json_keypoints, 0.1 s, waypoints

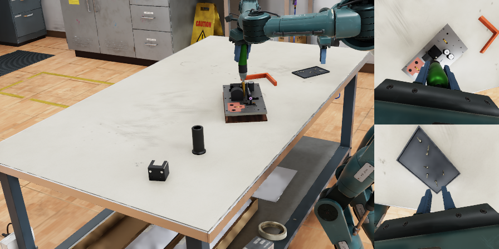R 386 -473 59, 0 0 -100, 43 -90 0, 26. L 546 38 208, 22 -12 -97, -44 -90 1, 34. Base. Camera -280 1661 776, 51 -75 -42, -84 -53 -7
{"right": {"points": [385.5, -472.9, 179.1, 375.9, -452.6, 59.0, 395.6, -493.6, 59.2]}, "left": {"points": [519.4, 52.2, 324.1, 534.1, 13.7, 208.2, 557.7, 62.3, 207.6]}, "base": [0.0, 0.0, 0.000]}

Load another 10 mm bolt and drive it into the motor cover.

{"right": {"points": [385.2, -472.7, 179.2, 377.7, -456.6, 59.1, 393.6, -489.5, 59.3]}, "left": {"points": [519.1, 51.6, 325.5, 541.2, 29.2, 209.3, 549.9, 47.2, 209.2]}, "base": [0.0, -0.5, 0.000]}
